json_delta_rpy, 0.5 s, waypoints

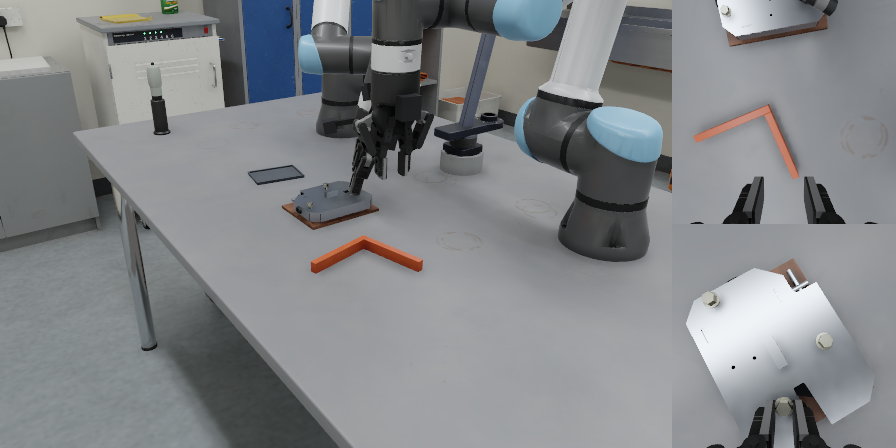R 338 44 58, 22 -11 -97, -50 -87 -1, 13. L 408 241 171, 0 0 -100, -98 17 0, 31. Camera 982 944 498, -50 -75 -44, -83 55 -1

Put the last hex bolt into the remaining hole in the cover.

{"right": {"position": {"x": 0.0, "y": -0.1, "z": 0.2}, "grip": 0.33}, "left": {"grip": 0.38}}
